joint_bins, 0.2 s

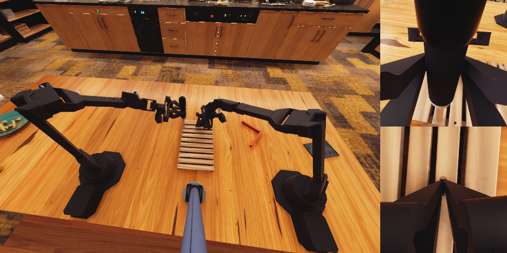R joints 51 36 75 25 53 119, 364 12 48, -8 45 -89, 99 16 0, 2. L joints 35 7 122 105 45 52, 361 90 167, 15 -94 -30, -99 -16 0, 29. Camera -87 8 659, 58 6 -81, 11 -99 0

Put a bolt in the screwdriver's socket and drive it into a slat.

128 128 128 128 128 128 0 128 128 128 129 128 128 95
